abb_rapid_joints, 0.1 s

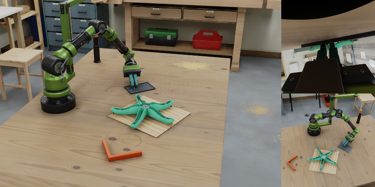R joints -63 61 1 77 -78 109 -67, 311 289 21, 37 -78 -50, 91 43 0, 11. Camera 788 -1380 809, -23 87 -44, 97 25 -1
MoveAbsJ [-63.0,61.1,0.6,76.6,-78.3,109.0,-66.6], vmax, fine, tool0;
g_MoveTo 11.0;

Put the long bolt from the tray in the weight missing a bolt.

MoveAbsJ [-63.0,61.2,0.7,76.7,-78.1,108.8,-66.5], vmax, fine, tool0;
g_MoveTo 0.0;
